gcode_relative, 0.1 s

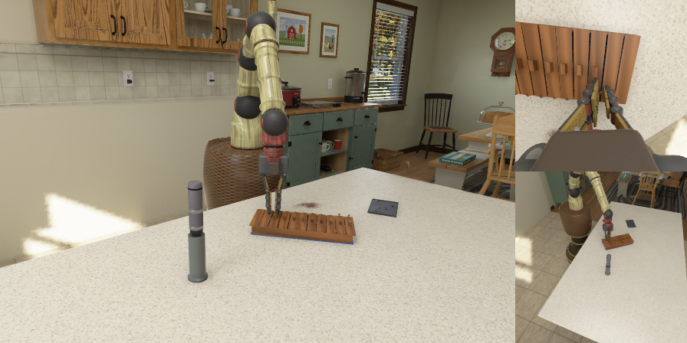R 524 -302 49, 1 1 -100, -69 -72 -2, 10. Base. Camera 1307 -1064 474, -72 64 -27, 66 75 2

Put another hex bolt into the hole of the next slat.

G91 G1 X0.5 Y0.9 Z-0.5 A0.1 B0.1 C0.0 S6.8
